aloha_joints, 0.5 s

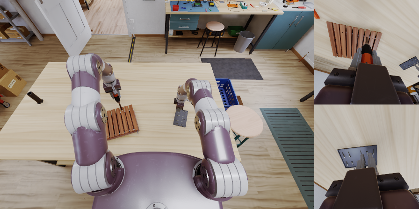R joints -4 78 10 59 0 33 -76, 552 -150 824, 0 0 -100, 99 -17 0, 12. L joints 12 56 4 79 0 41 8, 544 286 987, -2 0 -100, 33 -94 0, 31. Torso joints 830. Base. Camera 16 3 1693, 55 1 -83, 2 -100 0
[0.204, 0.973, 0.073, 1.372, 0.002, 0.723, 0.138, 0.33, -0.078, 1.354, 0.183, 1.032, 0.000, 0.569, -1.332, 0.13, 0.830, 0.000, 0.000, 0.000]

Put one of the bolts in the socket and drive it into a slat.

[0.202, 0.976, 0.076, 1.372, 0.002, 0.716, 0.140, 0.00, -0.078, 1.354, 0.183, 1.033, 0.000, 0.568, -1.332, 0.13, 0.830, 0.000, 0.000, 0.000]
